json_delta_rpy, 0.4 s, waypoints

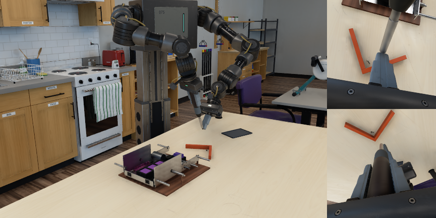R 505 -103 260, -15 38 -91, -99 -13 11, 30. L 475 -28 119, 22 -59 -77, -94 -35 0, 0. Base. Camera 1646 -928 602, -84 48 -26, 50 87 -2

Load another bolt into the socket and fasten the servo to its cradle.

{"right": {"position": {"x": -0.5, "y": 0.3, "z": 1.3}, "rotation": {"roll": 0.5, "pitch": 0.3, "yaw": 0.1}, "grip": 0.00}, "left": {"position": {"x": -0.7, "y": -0.5, "z": -0.2}, "grip": 0.09}}
